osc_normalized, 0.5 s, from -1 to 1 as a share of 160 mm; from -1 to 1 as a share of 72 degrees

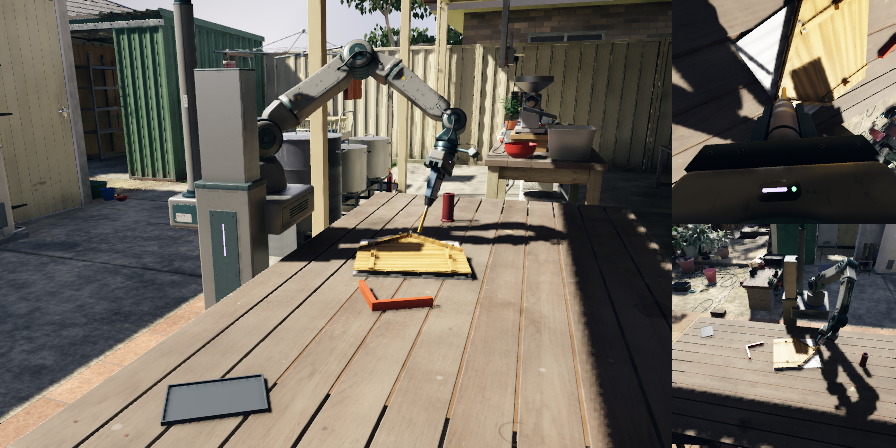R 98 -511 145, -35 23 -91, -89 21 40, 32. Base. Camera -1405 -669 451, 93 28 -25, 28 -96 -1

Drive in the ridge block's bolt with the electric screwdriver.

[-0.033, 0.035, 0.090, -0.037, -0.041, -0.046, 0.60, 0.000, 0.000, 0.000]
